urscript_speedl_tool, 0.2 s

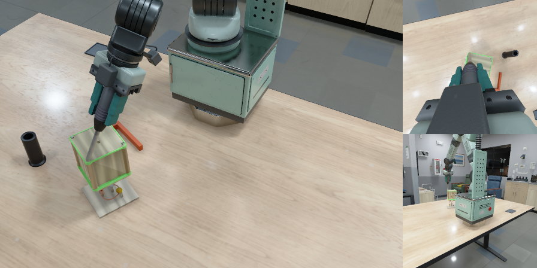R -194 584 657, -38 89 -27, -81 -18 56, 34. Camera 893, 1 70 72, 100 -1 0

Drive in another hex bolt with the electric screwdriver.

speedl(in_tool([-0.034, -0.014, -0.017, -0.08, 0.25, 0.00]), a=5)
rq_move(254)
